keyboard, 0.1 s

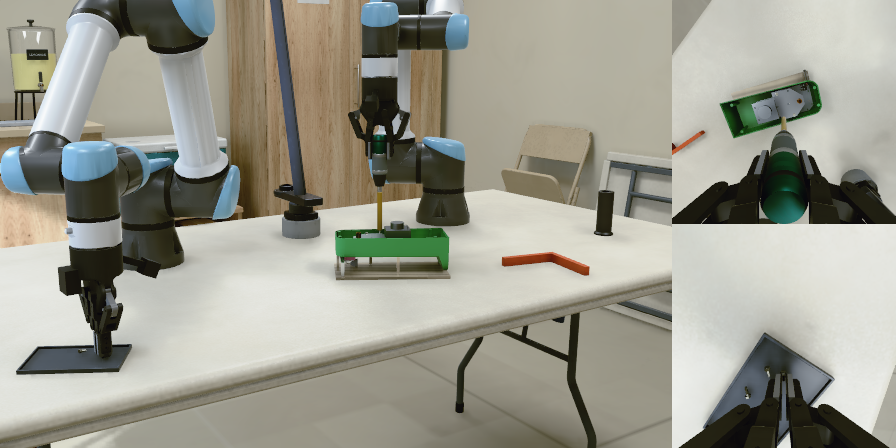R -357 417 1089, 0 100 0, 61 0 -80, 4. L 92 189 1615, 1 100 0, -97 1 24, 33. Camera 452, 0 21 98, 100 0 0

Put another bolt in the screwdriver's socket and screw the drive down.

R> z3 L> x9
